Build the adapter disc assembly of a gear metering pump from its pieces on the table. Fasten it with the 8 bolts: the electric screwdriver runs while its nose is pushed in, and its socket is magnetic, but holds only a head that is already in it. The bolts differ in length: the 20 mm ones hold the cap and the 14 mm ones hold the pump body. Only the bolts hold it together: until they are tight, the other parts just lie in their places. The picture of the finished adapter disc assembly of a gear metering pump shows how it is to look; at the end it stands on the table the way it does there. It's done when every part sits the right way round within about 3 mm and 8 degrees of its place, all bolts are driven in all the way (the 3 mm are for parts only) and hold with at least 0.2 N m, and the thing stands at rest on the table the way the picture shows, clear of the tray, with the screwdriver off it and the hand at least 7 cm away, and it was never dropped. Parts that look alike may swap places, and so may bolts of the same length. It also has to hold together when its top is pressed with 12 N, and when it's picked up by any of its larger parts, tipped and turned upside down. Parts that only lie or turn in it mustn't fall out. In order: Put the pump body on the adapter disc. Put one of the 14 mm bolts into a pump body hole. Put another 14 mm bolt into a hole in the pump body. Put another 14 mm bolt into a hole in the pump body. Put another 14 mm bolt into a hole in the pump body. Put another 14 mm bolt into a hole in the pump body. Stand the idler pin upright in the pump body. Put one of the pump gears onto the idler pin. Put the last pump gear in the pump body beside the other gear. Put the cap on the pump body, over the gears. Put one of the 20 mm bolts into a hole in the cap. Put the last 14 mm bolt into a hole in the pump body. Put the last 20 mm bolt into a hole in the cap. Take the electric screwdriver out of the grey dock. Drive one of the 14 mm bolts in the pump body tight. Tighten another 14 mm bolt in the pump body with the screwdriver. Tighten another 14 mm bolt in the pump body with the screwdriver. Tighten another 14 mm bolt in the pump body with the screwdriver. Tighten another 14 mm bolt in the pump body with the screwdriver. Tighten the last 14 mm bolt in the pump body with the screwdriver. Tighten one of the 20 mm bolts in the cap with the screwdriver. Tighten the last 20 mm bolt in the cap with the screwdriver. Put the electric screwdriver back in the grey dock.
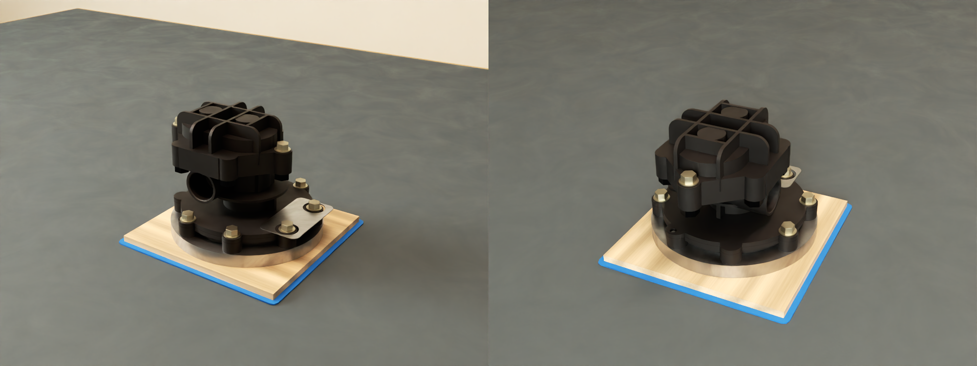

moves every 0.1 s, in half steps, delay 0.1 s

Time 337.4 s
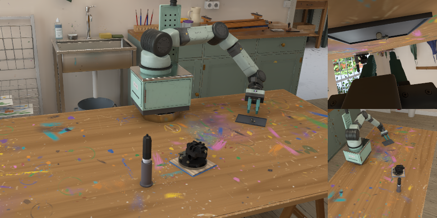C523 R614681676476548416596500473030e569596733

R502510502
hold
hold
hold
hold
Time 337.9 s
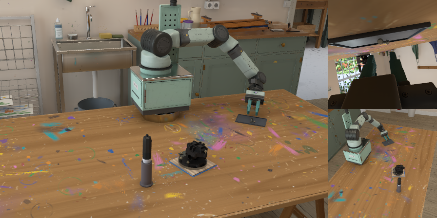C523 R614681676476548416596500473030e569597732

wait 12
R500502500500500500495
R500504500
R502510500500500500488
R502516500
R500520500
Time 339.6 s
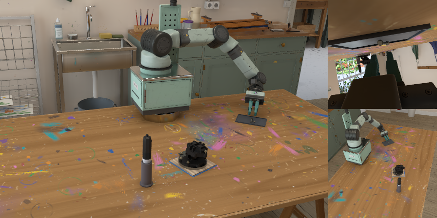C523 R615683676476548416596500473018e569599732

R500522502
R500520500
R500516500
R502510500500500500503
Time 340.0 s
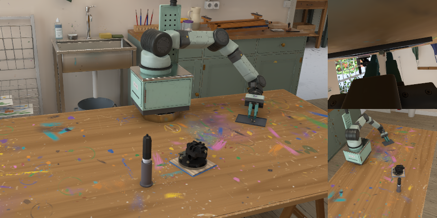C523 R615687676476548416596500473018e570603731

R502508500
R500506498500500500497
hold
hold
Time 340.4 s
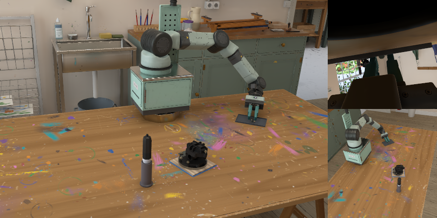C523 R615688676476548416596500473019e570604730

hold
R500504502502500500484
hold
hold
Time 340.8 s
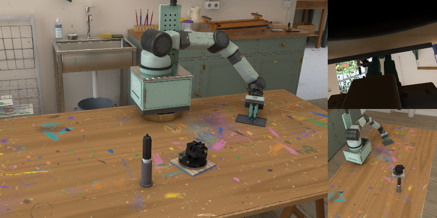C523 R615688676476548416596500473011e570604730

hold
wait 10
R498500500
R498494500
R496484498502502500500
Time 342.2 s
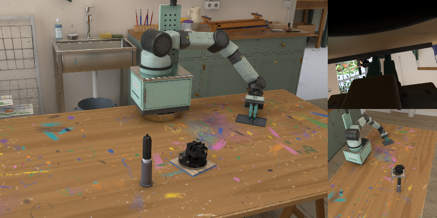C523 R615688676476549416596500473011e570603731

R494474492504504498500
R490466484510512496500
R482462472518520494500
R470466458526528490500
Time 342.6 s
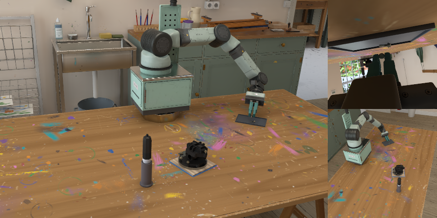C523 R612681673471556422594500465011e572592728

R461472446532534484500
R455478440534540480500
R451480434534544476500
R449482431532546474500e503410404
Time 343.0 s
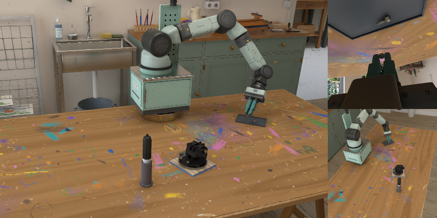C523 R603676660462577449580499440011e575571712

R447484431530546472500
R445486429526548470500
R443486427522550468500
R443486429518548470500
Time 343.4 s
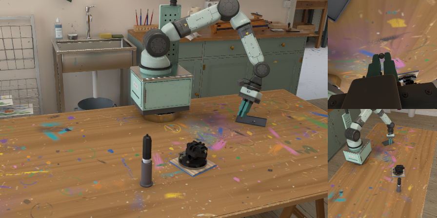C523 R591673645468592479553499415011e572554688

R441488427514548468500
R439490425510550468500e455448392
R439492429508550470500
R435494427504552470500
